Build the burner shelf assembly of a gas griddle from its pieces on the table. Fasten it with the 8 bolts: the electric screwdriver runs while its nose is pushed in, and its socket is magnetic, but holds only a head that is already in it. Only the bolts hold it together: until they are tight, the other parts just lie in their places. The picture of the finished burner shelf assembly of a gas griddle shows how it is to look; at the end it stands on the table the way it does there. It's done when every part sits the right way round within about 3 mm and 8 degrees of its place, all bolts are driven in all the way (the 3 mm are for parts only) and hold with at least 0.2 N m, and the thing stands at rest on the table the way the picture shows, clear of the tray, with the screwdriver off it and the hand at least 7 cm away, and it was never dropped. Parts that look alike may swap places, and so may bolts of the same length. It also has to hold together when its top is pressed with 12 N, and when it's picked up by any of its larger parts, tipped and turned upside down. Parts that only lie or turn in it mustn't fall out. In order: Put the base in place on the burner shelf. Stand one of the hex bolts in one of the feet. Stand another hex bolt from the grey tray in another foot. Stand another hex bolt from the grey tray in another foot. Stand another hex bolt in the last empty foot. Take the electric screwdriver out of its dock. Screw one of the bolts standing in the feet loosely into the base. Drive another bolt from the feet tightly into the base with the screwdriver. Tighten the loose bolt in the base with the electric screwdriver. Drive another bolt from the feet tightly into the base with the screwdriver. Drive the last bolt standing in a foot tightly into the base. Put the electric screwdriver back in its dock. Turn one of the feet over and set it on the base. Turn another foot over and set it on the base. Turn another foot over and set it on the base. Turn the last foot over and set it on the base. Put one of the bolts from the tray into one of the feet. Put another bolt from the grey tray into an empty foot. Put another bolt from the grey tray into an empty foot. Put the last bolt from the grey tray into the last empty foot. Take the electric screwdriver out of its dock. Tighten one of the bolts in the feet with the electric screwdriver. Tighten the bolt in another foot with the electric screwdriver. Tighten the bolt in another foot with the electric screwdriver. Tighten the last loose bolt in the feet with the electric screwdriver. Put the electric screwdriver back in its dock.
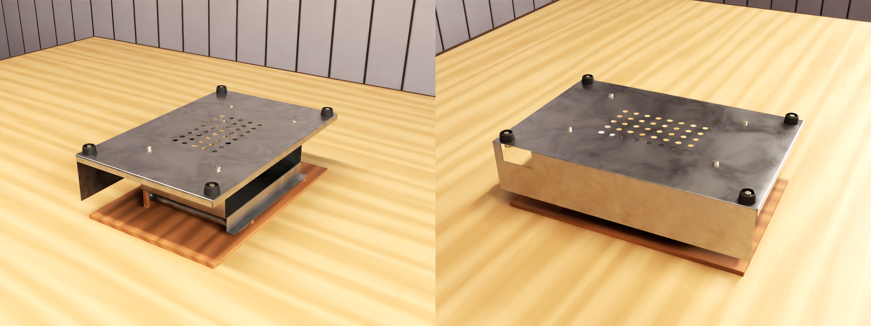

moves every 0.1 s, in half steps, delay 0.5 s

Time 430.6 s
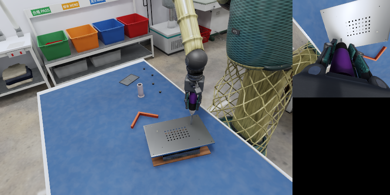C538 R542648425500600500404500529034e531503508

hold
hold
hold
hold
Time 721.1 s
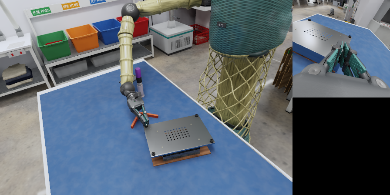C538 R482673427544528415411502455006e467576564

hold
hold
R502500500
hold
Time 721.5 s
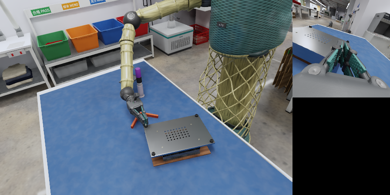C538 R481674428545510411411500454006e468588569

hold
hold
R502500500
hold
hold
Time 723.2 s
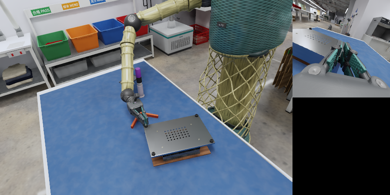C538 R481674429545505411411500454018e468591569

hold
hold
hold
hold
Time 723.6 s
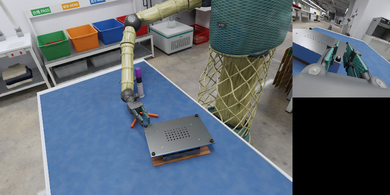C538 R481674429545505411411500455024e468591569

hold
hold
hold
hold
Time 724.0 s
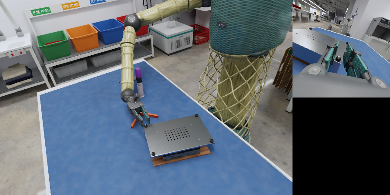C538 R481674429545505411411500455024e468591569

hold
hold
hold
hold
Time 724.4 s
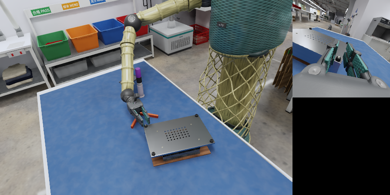C538 R481674429545505411411500455024e468591569

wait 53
R500496500
R497480508
R492458517500500500505
R488434523
R488418525500500504500
R492406519501498510497
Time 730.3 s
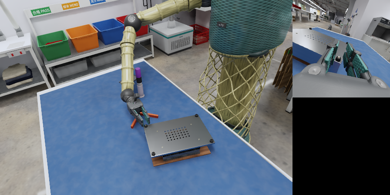C538 R481674429545505411411500455024e468591569

R492404517500494520500
R475424537499490532500
R458446562499486546500
R447472578498480559500
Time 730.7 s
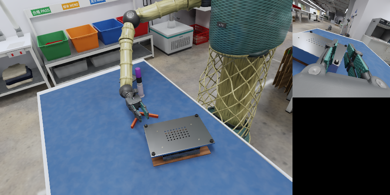C538 R479666432545505411411500455029e466585575

R446488582499474568500
R448498580497468571500e505430532
R449502577495464573500
R447508578495460571500
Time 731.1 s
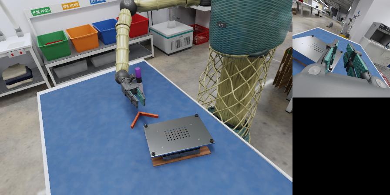C538 R476647438547512412413486452026e463567583

R443508578495456569500
R442510580495452567500
R442508580496450565500
R438508584496446563500
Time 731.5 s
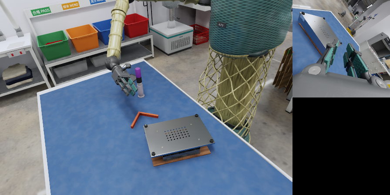C538 R465643455550534420439448440026e464550593

R436508587496444561500
R440510588496444557500
R445512592497442555500
R453514595499438552500
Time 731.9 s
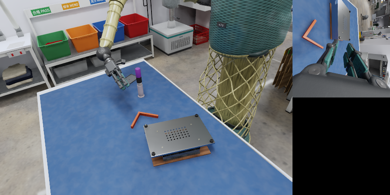C538 R453644473549556434493426433026e465540598

R459518598501436550500e508482541
R470518599501436548500
R476522603505434548500
R484522604509432547500
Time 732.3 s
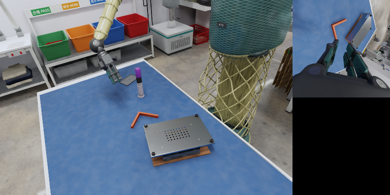C538 R440646492543575450551434446026e467533604

R492520601510432545500
R496518601514434543500
R496518601518434540500e522456524
R498518601522434538500
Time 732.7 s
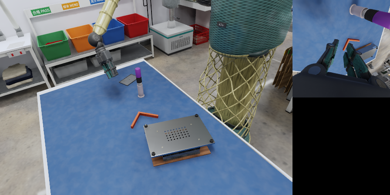C538 R430650516530590468592464486026e470528616

R500516599526436538500
R501516596532438537500e521434468
R503520596534442535500
R506530598533452529500
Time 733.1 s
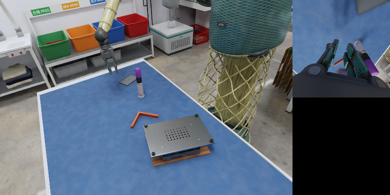C538 R428654535513598483596492527026e473521622

R507544594528462523500e502480440
R505564570524472516500
R502584542517482510500e469558469
R500596518511490507500
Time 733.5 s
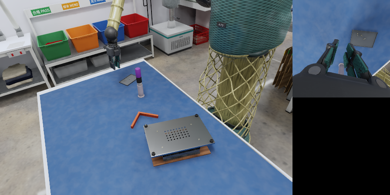C538 R428658557489599501572508569026e478510622

R501596506
R502584502502498502500
R502566500e476564498
R502550500
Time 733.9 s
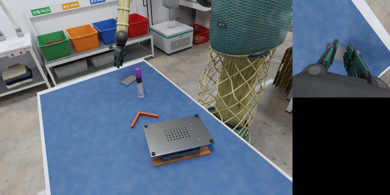C538 R429668575470594514548503588026e478506611

R500534500
R502518498
hold
hold
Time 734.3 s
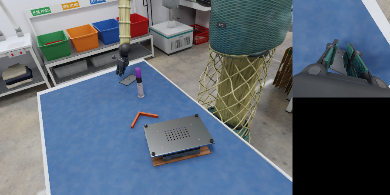C538 R429688578466593517543499590026e471522606

hold
hold
hold
hold
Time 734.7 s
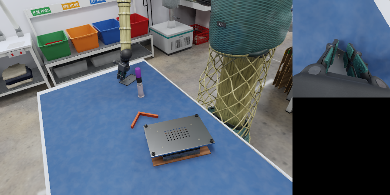C538 R429696578466593517543499590026e468530606

hold
hold
hold
hold
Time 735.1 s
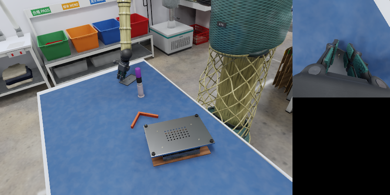C538 R429696578466592517543500590026e468530606

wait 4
R500500500500500500487
hold
R500502500500502502500
R500504500
R502506502500502500500
R502506500
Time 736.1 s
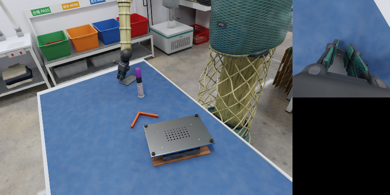C538 R429696578466592517543500590026e468530606

R500504500500502500500
R500504500
R502506498
R502506498
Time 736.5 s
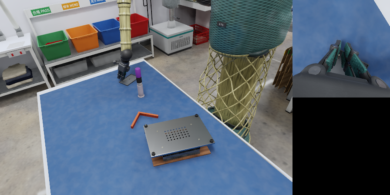C538 R429697578465592517544500590013e468531606

R500506500
R500506500
R502506500
R502498500
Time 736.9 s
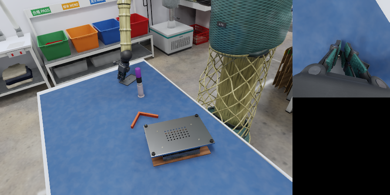C538 R429698578466592518545500589013e467532606

hold
hold
hold
hold
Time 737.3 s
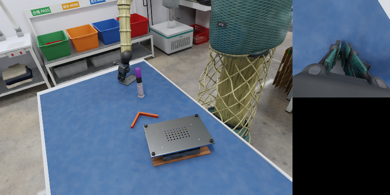C538 R429699578466592518545500589013e467533605

hold
R500500498
hold
hold
R502498500
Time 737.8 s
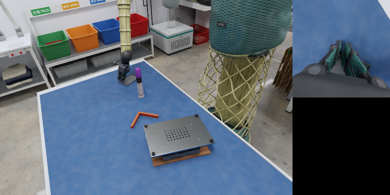C538 R429699578466592518545500589013e467533606

R502496500500500502496
hold
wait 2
R500500500
R500502500
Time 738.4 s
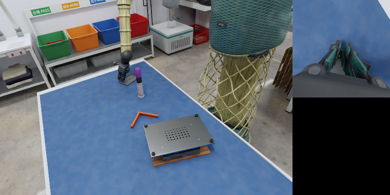C538 R429699578466592518545500589013e467533605

R502504500500500500492
hold
hold
hold
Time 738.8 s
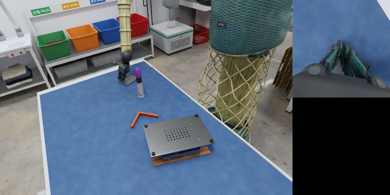C538 R429699578465592518545500589008e467533606

hold
hold
hold
hold
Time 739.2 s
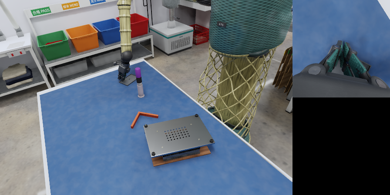C538 R429699578465592518545500589006e467533606

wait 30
R500486500
R500464500
R502436500
R500414500e525424510
R500400498
R500396498e537408504
R500392500502504496500e543406504
R500392502501510492500
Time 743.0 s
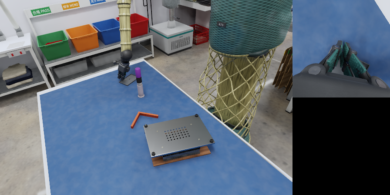C538 R429696578465592517545500589006e468530606

R500390502499520488500e546426534
R502390498498530482500e541448568
R511396489500542476500e532468563
R526408473501554470500
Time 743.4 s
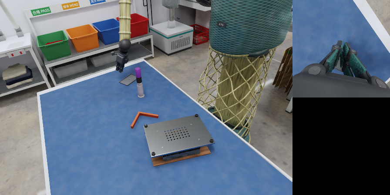C538 R429676578465592517545501589006e474512609

R538422452503562466500
R548440439507566465500
R558458432513568469500e485508447
R563472423517570472500
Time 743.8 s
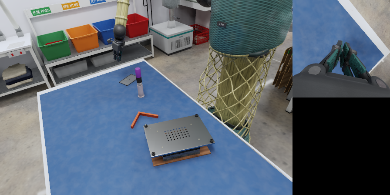C538 R429652578475595520557498582006e484496617

R564478417520568476500
R568476413522568478500
R570476413526566481500e492504422
R568476413529564485500
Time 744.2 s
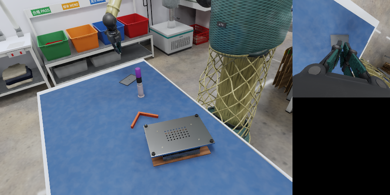C538 R437635570507596526584480551006e487493619

R566480413529562487500
R566482413529558489500
R566482411529556489500
R564480411531556491500
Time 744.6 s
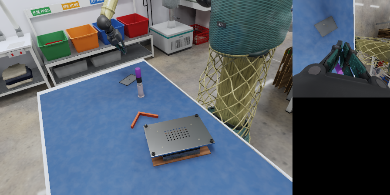C538 R450629553537589527592461500006e485493602

R562480412531554491500
R559480410531550491500
R561484408531550491500
R563488405531552489500e513508448
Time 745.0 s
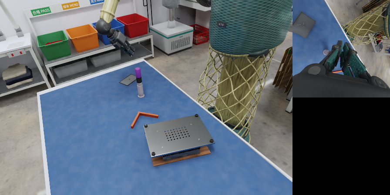C538 R464624534557579524577459451006e485492584

R563492405529550487500e504514463
R559494406529550487500
R557496408527550485500
R559496406525550484500
